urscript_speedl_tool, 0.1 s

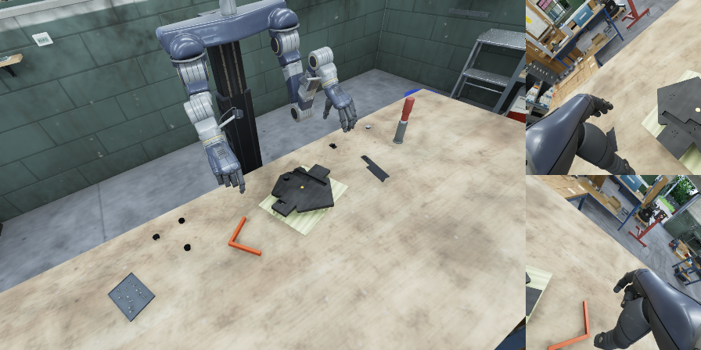R -151 538 549, 0 100 0, 50 0 -87, 52, tips 15 -1 124, 16 88 122, 6 44 74, -10 40 66, -21 39 60. L 213 550 843, 0 100 0, -51 0 86, 96, tips 15 12 123, 21 -106 124, 4 -106 125, -13 -107 122, -28 -104 102. Base. Camera 829, -8 68 73, 99 12 0

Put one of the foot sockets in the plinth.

speedl(in_tool([-0.094, -0.101, 0.114, 0.00, 0.00, 0.16]), a=5) # right
rq_move(156) # right
set_thumb([0.001, 0.042, -0.065]) # right
set_index([0.005, -0.029, -0.027]) # right
set_middle([0.000, 0.000, 0.000]) # right
set_ring([0.000, 0.000, 0.000]) # right
set_little([0.000, 0.000, 0.000]) # right
speedl(in_tool([0.000, 0.000, 0.000, 0.00, 0.00, 0.00]), a=5) # left
rq_move(0) # left
set_thumb([0.000, 0.000, 0.000]) # left
set_index([0.000, 0.000, 0.000]) # left
set_middle([0.000, 0.000, 0.000]) # left
set_ring([0.000, 0.000, 0.000]) # left
set_little([0.000, 0.000, 0.000]) # left
set_base([0.000, 0.000, 0.00])
